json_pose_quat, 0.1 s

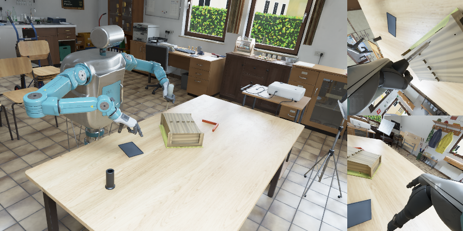R 432 -276 207, -7 35 -93, 98 19 0, 72, tips 15 -12 123, 15 105 124, 7 44 74. L 498 219 244, 90 13 -40, 7 89 44, 0, tips 35 -64 103, 19 -35 72, 5 -35 70. Base. Camera 1003 -1303 841, -30 87 -40, 93 36 10
{"right": {"position": [0.432, -0.276, 0.207], "rotation": [0.142, -0.625, -0.759, -0.114], "gripper": 0.072, "thumb": [0.015, -0.012, 0.123], "index": [0.015, 0.105, 0.124], "middle": [0.007, 0.044, 0.074]}, "left": {"position": [0.498, 0.219, 0.244], "rotation": [0.517, 0.149, 0.825, 0.174], "gripper": 0.000, "thumb": [0.035, -0.064, 0.103], "index": [0.019, -0.035, 0.072], "middle": [0.005, -0.035, 0.070]}, "base": [0.000, 0.000, 0.000]}

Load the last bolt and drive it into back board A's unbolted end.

{"right": {"position": [0.429, -0.310, 0.212], "rotation": [0.053, -0.678, -0.731, -0.046], "middle": [0.007, 0.043, 0.073]}, "left": {"position": [0.498, 0.248, 0.230], "rotation": [0.508, 0.159, 0.827, 0.182], "thumb": [0.033, -0.068, 0.100], "index": [0.021, -0.044, 0.057], "middle": [0.006, -0.043, 0.055]}}
